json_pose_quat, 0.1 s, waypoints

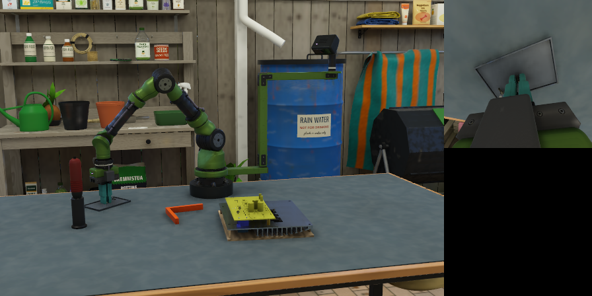R 52 -402 15, 0 0 -100, 52 -86 0, 8. Camera 1863 -316 510, -97 19 -17, 19 98 -1
{"arm": {"position": [0.052, -0.402, 0.015], "rotation": [0.001, -0.963, -0.268, 0.000], "gripper": 0.008}}

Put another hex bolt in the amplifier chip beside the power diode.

{"arm": {"position": [0.051, -0.403, 0.024], "rotation": [0.001, -0.969, -0.246, 0.000], "gripper": 0.000}}
